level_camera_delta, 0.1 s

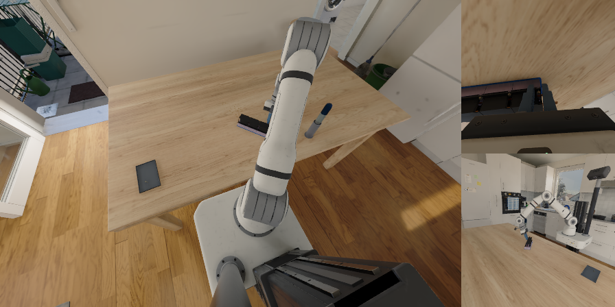R 218 670 588, -14 92 -37, 88 -5 -48, 14. Base. Camera 1472, 0 86 51, 100 0 0

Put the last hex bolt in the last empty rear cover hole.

R500497501500500500500
